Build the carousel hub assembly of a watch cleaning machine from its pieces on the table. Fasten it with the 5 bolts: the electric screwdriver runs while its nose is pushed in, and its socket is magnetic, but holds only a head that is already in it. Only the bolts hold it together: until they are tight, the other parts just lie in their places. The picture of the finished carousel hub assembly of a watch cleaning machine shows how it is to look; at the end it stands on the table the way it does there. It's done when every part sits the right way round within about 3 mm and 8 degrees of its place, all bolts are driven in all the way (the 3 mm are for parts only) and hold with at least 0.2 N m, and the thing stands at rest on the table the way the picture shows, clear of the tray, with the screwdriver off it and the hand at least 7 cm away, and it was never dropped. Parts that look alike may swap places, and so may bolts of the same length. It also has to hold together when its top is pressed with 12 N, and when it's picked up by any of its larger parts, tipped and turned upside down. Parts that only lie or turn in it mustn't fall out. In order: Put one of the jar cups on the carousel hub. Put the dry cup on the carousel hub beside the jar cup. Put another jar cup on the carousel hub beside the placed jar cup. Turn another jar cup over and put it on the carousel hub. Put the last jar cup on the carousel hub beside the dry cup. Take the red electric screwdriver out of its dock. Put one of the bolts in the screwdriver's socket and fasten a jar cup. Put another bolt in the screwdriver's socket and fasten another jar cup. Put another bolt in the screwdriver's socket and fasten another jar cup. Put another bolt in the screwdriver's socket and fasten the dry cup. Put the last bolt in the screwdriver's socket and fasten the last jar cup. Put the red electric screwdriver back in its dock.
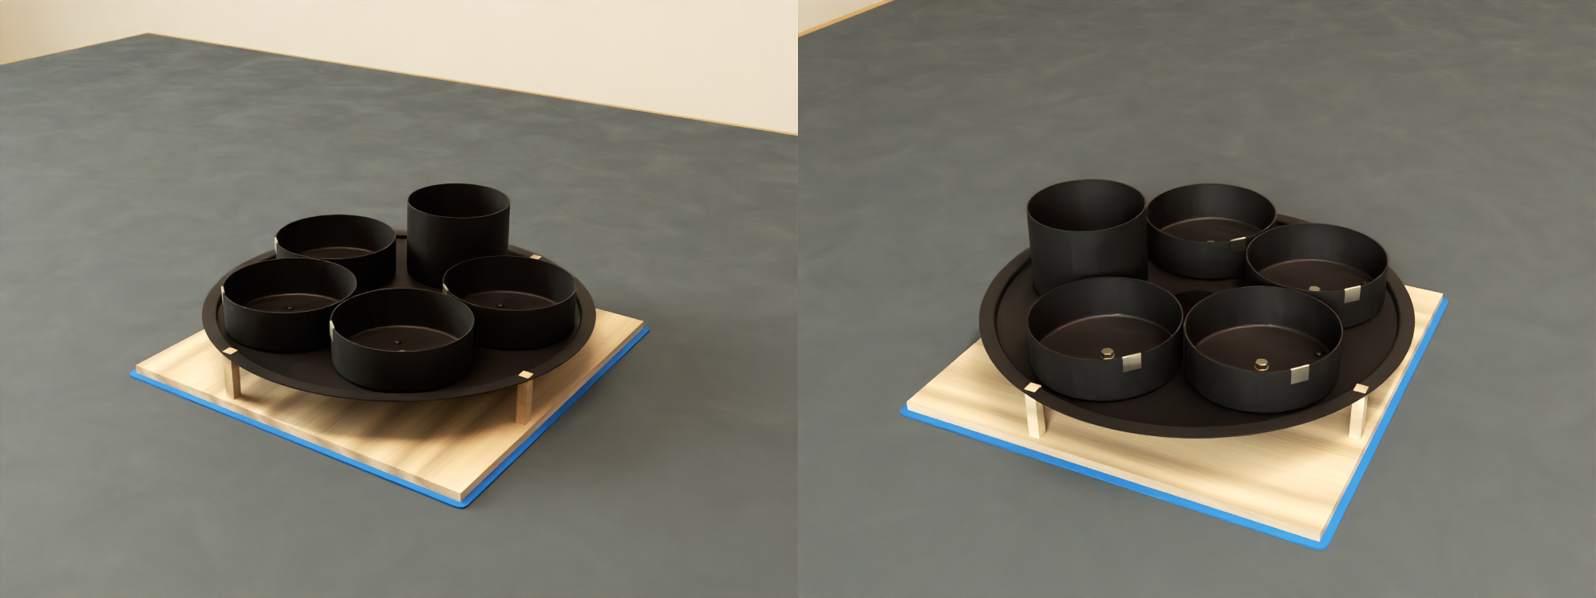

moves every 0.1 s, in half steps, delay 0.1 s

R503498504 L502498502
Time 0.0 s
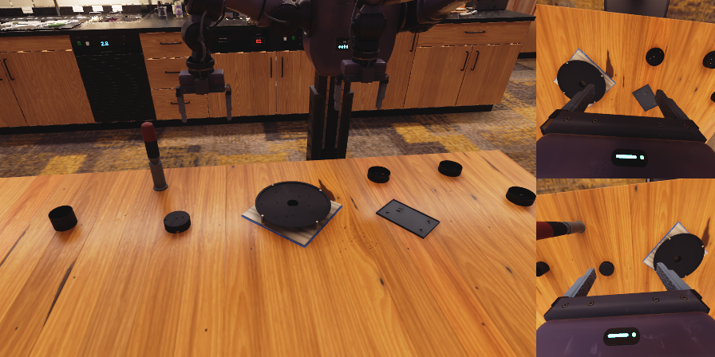C534 R459598469500600500600500509110e446520540 L564597483500600500600500509110e636516496

hold
hold
L503500504
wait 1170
B501495500
B502487500
B503478500
B504470500
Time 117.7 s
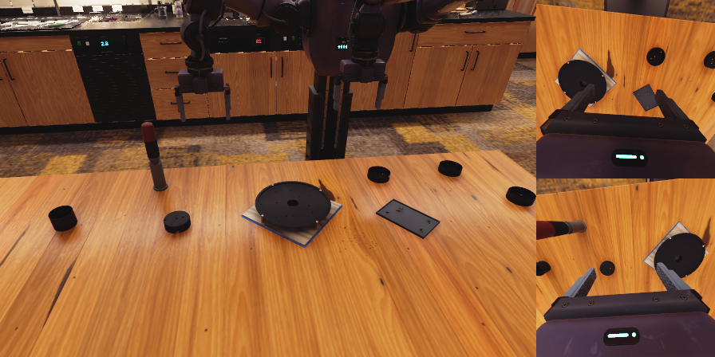C534 R458598468500600500600500509110e444520540 L563597482499600500600501509110e634516496

B505463499
R496500503 B506457499
B507453500
B508450500
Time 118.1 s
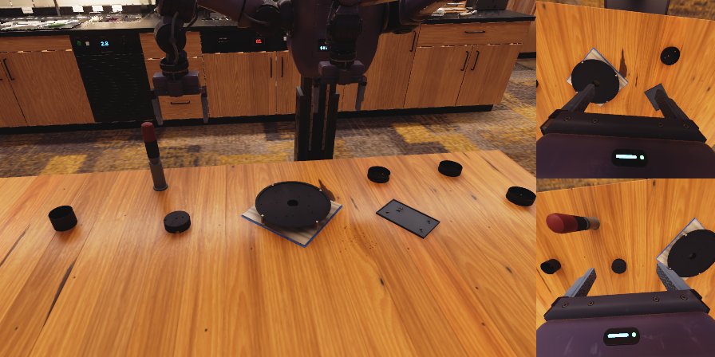C534 R441598464500600500600500509110e428520536 L546597479500600500600500509110e618516492

B508448499
B508447499
B507448500
B507452500
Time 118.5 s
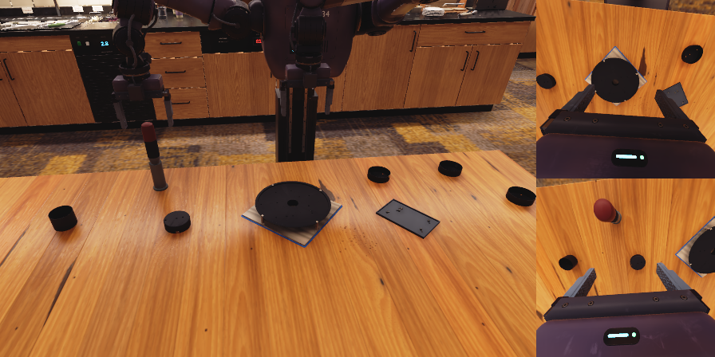C534 R418599459500600500600500509110e405520531 L524597473500600501600500509110e596516486

B506456499
B505462499
B504469500
B504477500
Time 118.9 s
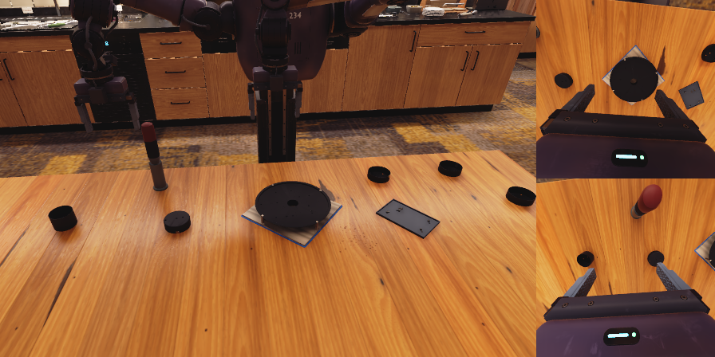C534 R398599455500600500600500509110e386520527 L504597468500600501600500509110e576516482

B503485500
B501493500
hold
hold
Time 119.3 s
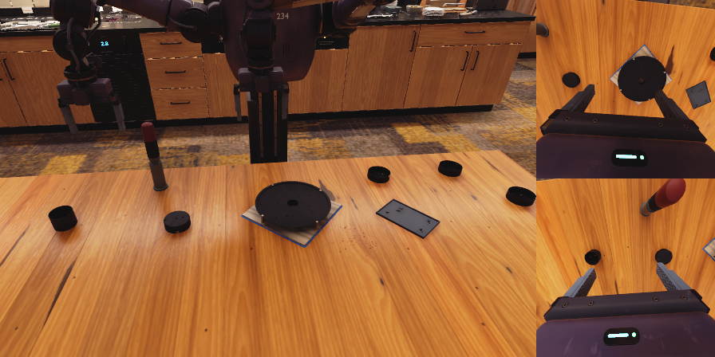C534 R391599453500600500600500509110e379520525 L497597466500600501600500509110e569516480

hold
hold
hold
hold
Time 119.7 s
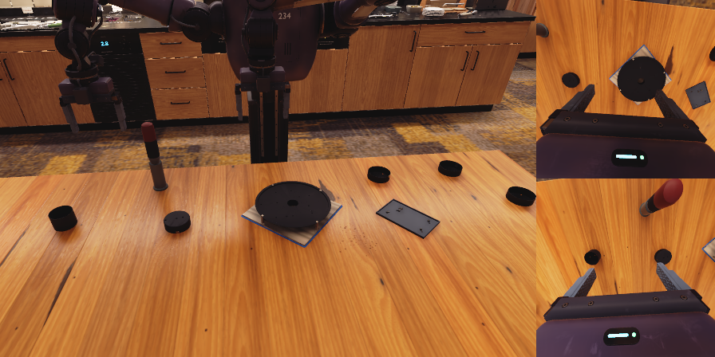C534 R392598453500600500600500509110e379520525 L497597467500600500600500509110e569516480

hold
hold
hold
hold
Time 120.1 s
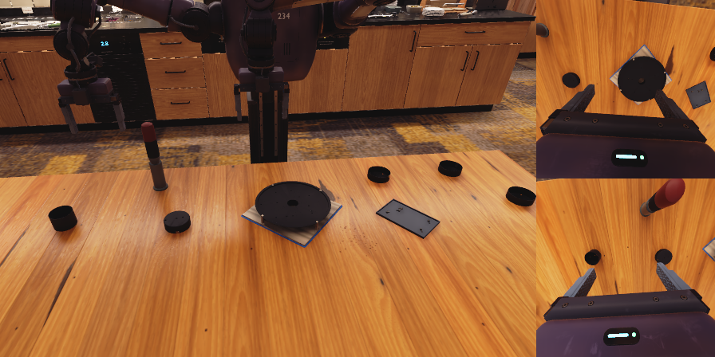C534 R391598453500600500600500509110e379520525 L497597467500600500600500509110e569516480

hold
hold
hold
hold
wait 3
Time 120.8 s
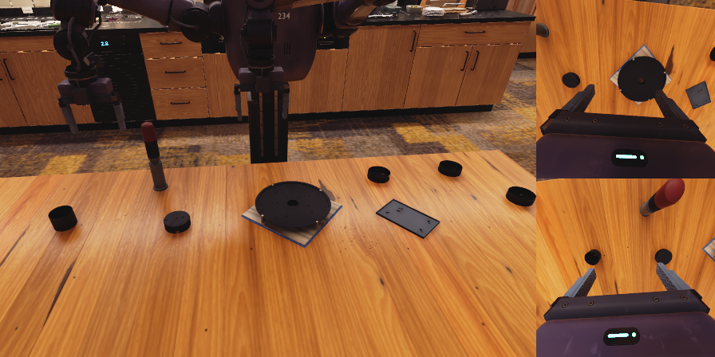C534 R391598453500600500600500509110e379520525 L497597467500600500600500509110e569516480

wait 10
R501498504
R499500504
R493500505500498498500
R487502506497496496500
R483504507497496496500
R479508507497494496500e497504507
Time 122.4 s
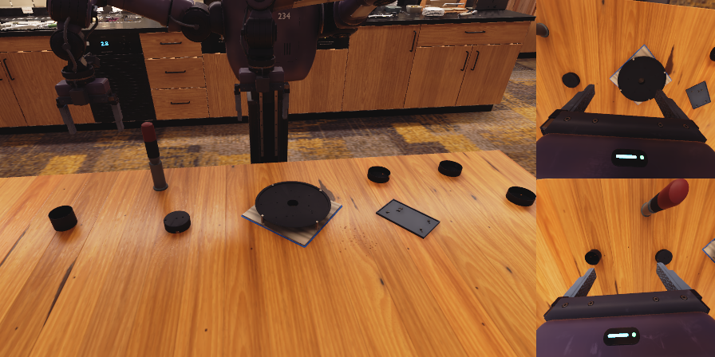C534 R389599453502600500599498510110e378522526 L497597467500600500600500509110e569516480

R475510508497492496500
R473512510497490494500
R473516510497490492500
R473520510495488493500e492526511
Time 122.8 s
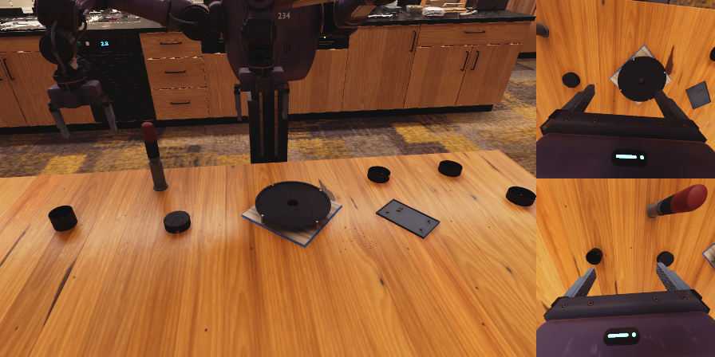C534 R384602454506600498599495516110e377524529 L497597467500600500600500509110e569516480

R472526512495484493500e492532511
R474530512495482493500e491534507
R477534510495480493500e490538503
R481540509495478491500e492540499
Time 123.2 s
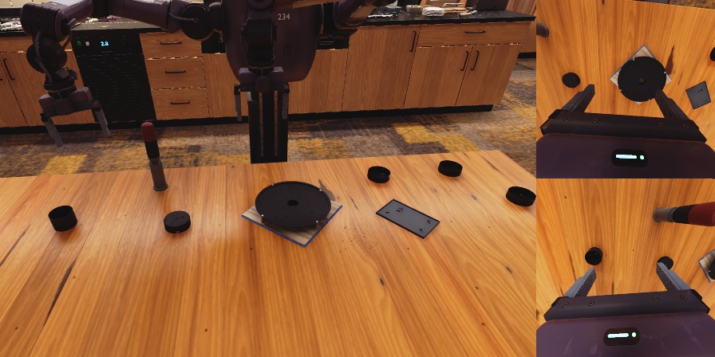C534 R377608456512599495595489528110e375530532 L497597467500600500600500509110e569517480

R487544506493474491500e493544497
R490544503493472493500e493546493
R496546501493470493500e496546486
R499548496491466493500
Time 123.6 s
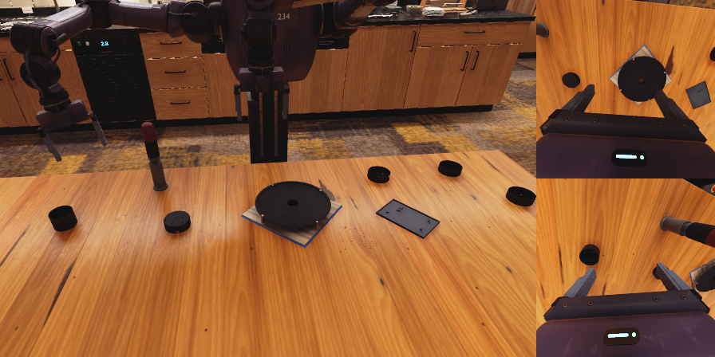C534 R373617456520598494587485546110e373538533 L497597467500600500600500509110e569516480

R501548494491464495500
R504542489491462497500
R506540485490460500500e503540467
R506536483490458501500e505530465
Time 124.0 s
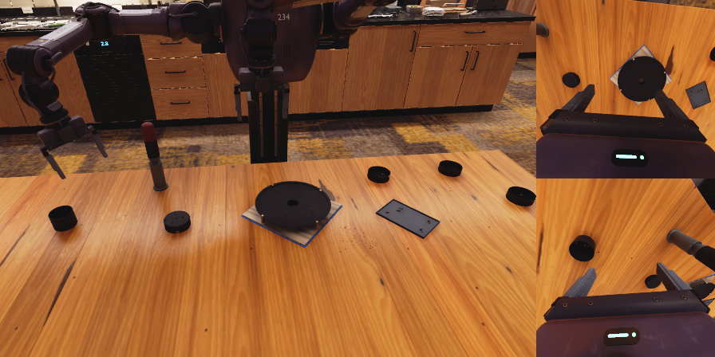C534 R373628454526596494570485570110e373546528 L497597467500600500600500509110e569517480

R505530481490456501500e508522460 Le494502499
R502522475490456503500
R496512470489448508500e511508454
R491506467487446510500
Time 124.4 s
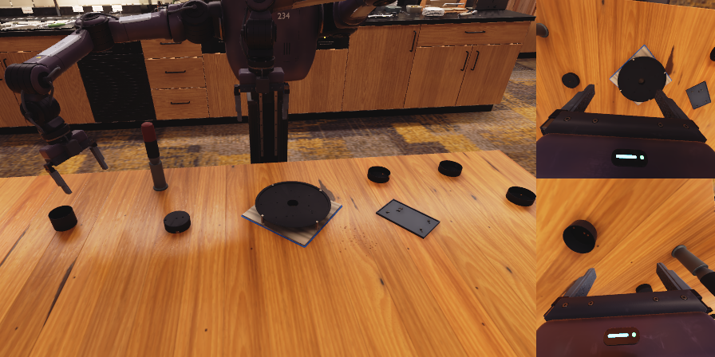C534 R374636450528596496547490587110e374551522 L497597467500600501600500509110e569517480

R485502468488450512500e513492452
R482496472492458513500
R478490477494462513500e512486462
R475486482494464513500
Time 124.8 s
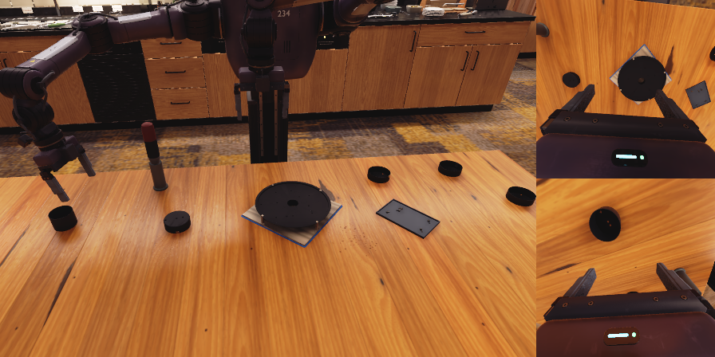C534 R370636443521598498512500599110e377550513 L497597467500600500600500509110e569515480

R469472480494466515500e512478470
R472474486496470515500
R472476490498474512500e512478474
R471476494500478512500
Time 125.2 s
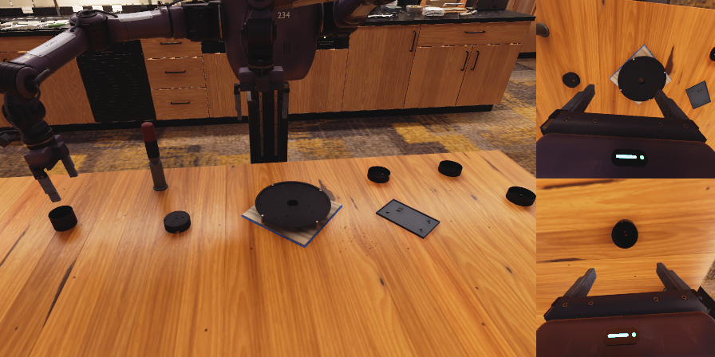C534 R364633438511599498487503599110e379546508 L497597467500600500600500509110e569516480

R473474496500480510500e511480480
R478478501501484508500
R480476501499488508500
R484482502501490508500e506488489
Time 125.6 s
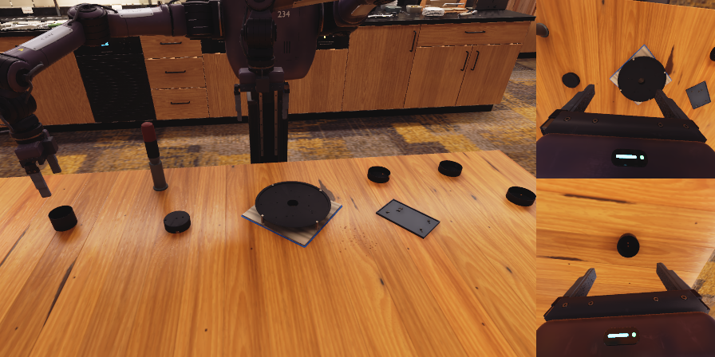C534 R358628437504600500471502596110e380542505 L497597467500600501600500509110e569516480

R488486504501494506500
R494488503500496502500
hold
hold
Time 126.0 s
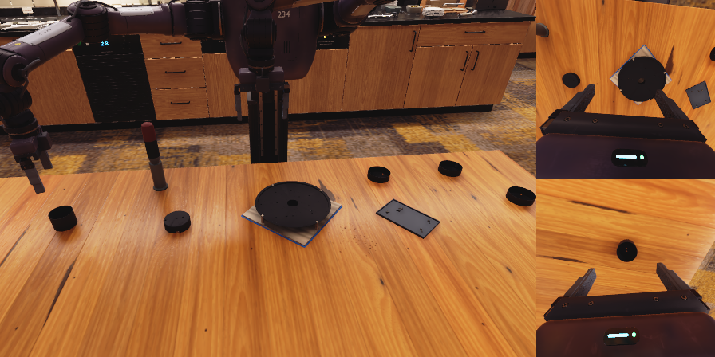C534 R355625437500600500466500594110e381540504 L497597467500600500600500509110e569516480

hold
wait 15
R502500502500500502496 L505500503500498500500
R502508502 L509504505500496500500e502496502
R503524504500500500478 L524510509500488500500e515488508
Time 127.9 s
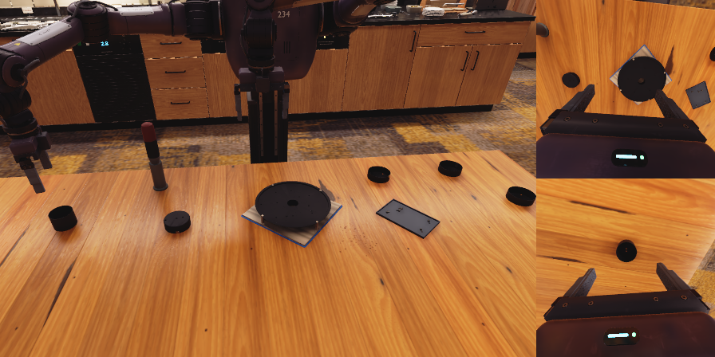C534 R354625437500600500466500594110e381540504 L497597467500600501600500509110e569516480

R501550504 L547518515500478500500e535482515
R503570504498500500473 L566528520500468500495e550478521
R505580503 L579534526500460500500e557474530
R504574501 L583538530500458500493e561482529
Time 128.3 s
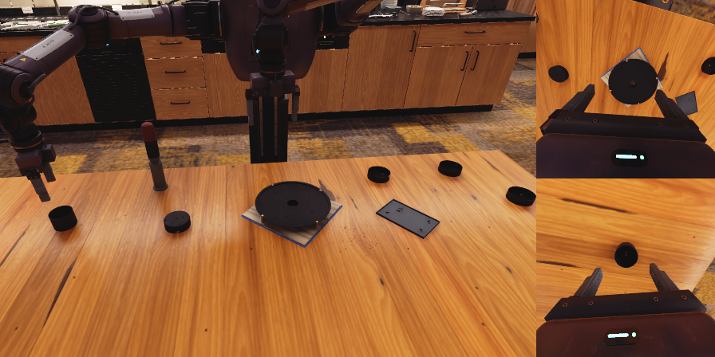C534 R354636437500600500466500594080e381544502 L506601469500600501597500525110e577512483

R503554504 L583538528500456500500
R503532504 L585538526500456500497
R500514502 L585538528500456500500
R500502502 L583538528500456500500
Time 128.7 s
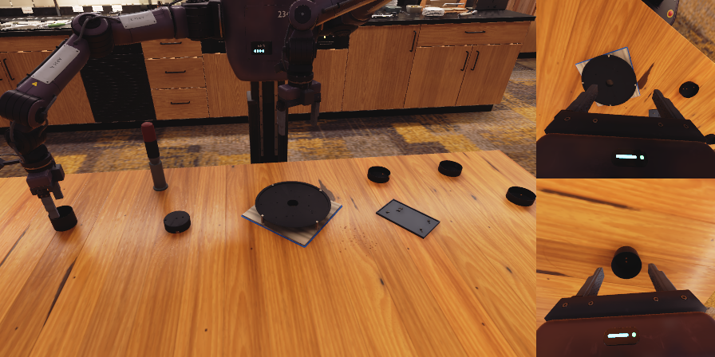C534 R355649437500600500466500594080e383548499 L524610475500600501583500556100e593513489

L583540528500458500500e566528535
L583540528500458500495
L583540528500456500500
L585540528500456498497
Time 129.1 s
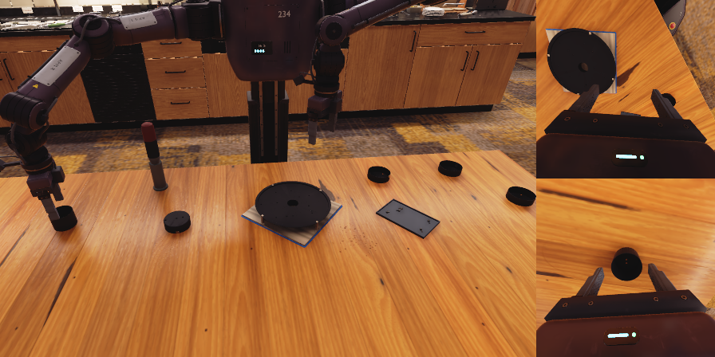C534 R354650437500600500466500594080e383549499 L543619481499600500560500580095e609520498

L585540528500456498500
R502498502 L583538526500456500500
L583538524500458500500
L585538526500458498500e550556588
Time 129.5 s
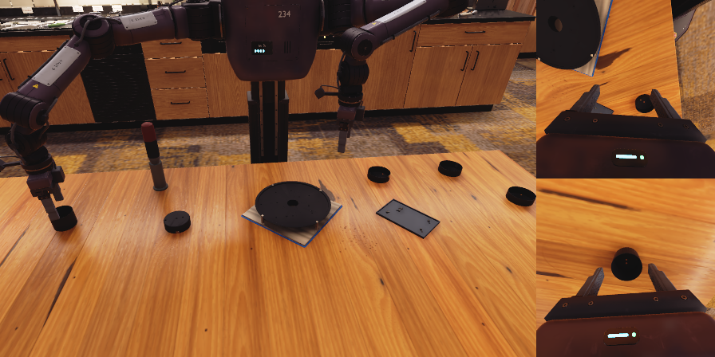C534 R354650437500600500466500594080e383549499 L561628486499600500529500596092e624529513

L585540528500456498500
L585544530500456500500
L585556526498458500500
L579568525500460498500
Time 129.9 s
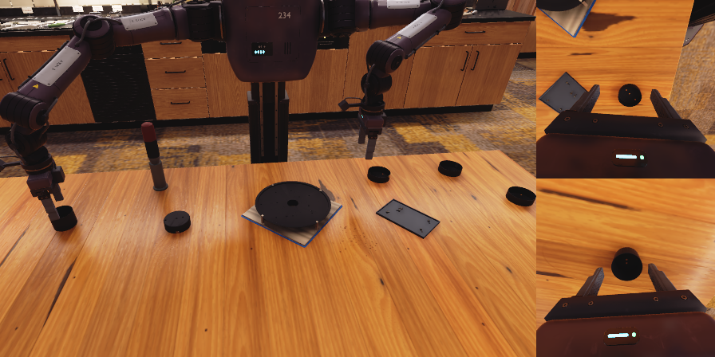C534 R354650437500600500466500594080e383549499 L579637492499600500496500600092e634542535

L564574519500468498500
L542566512500478500500
L522542509
L507520505498496498500
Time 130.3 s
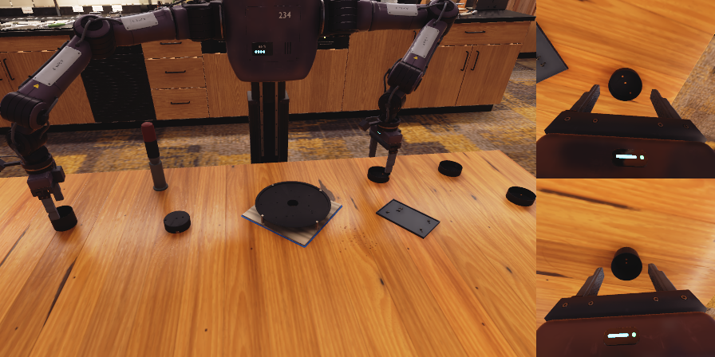C534 R354650437500600500466500594080e383549499 L593653496499600500471499596092e635548546

hold
L500500502500500500500
hold
hold
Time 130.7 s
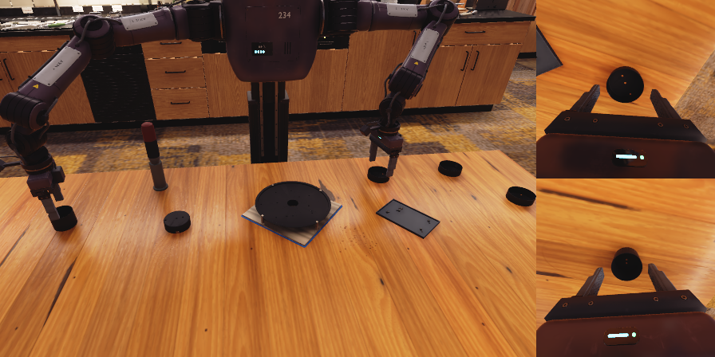C534 R354650437500600500466500594080e383549499 L594656496500600500469500595092e635548546

hold
hold
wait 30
L500504502
L500512502
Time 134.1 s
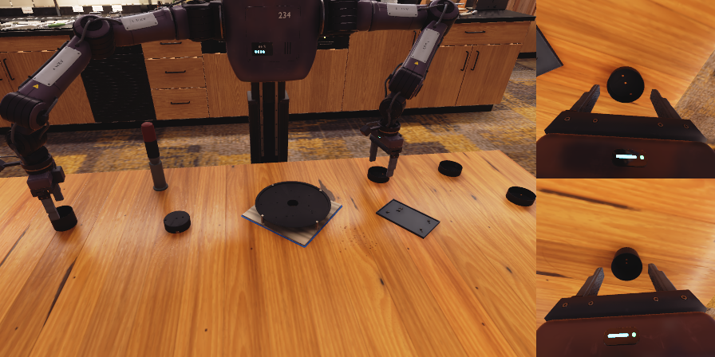C534 R354650437500600500466500594080e383549499 L594656496500600500470500595092e635548546

L500522502
L498530502500500500460e499506478
L498526502500500500460
L500516500500500500460
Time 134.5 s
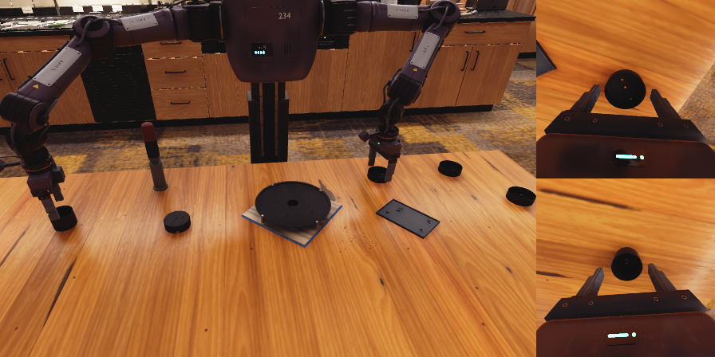C534 R354650437500600500466500594080e383550499 L594661496500600500470500595092e635549542

L500506502
L500502502498500500460
L500500502498500500460
L500500502500500500490
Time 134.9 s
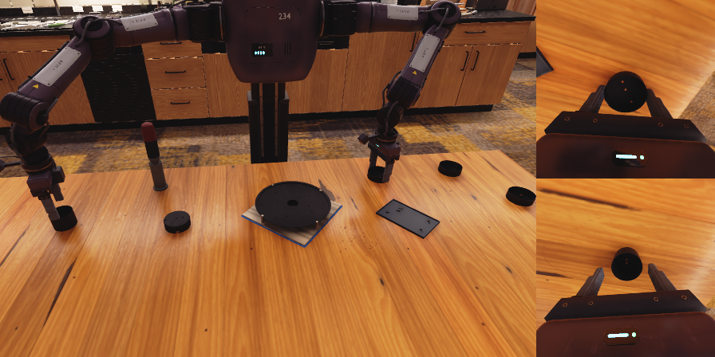C534 R354650437500600500466500594080e383550499 L593662496500600500470500595072e634549541

L500500502500500500490
L502500502500500500490
hold
hold
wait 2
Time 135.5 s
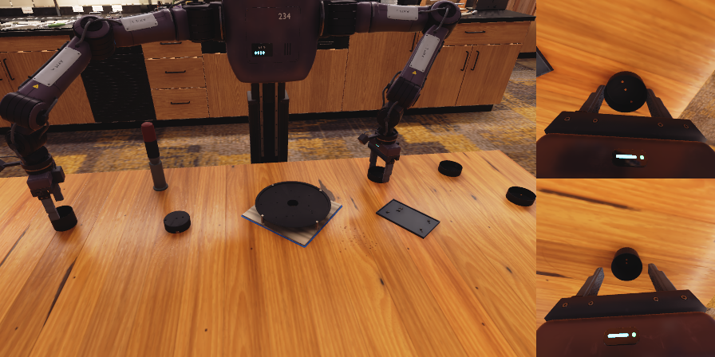C534 R354650437500600500466500594080e383550499 L593662496500600500470500595072e634549541

hold
hold
hold
hold
hold
hold
hold
hold
hold
hold
hold
hold
hold
hold
hold
hold
hold
hold
L500500502
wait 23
L500496502
L500488502
L500470502
L501448504
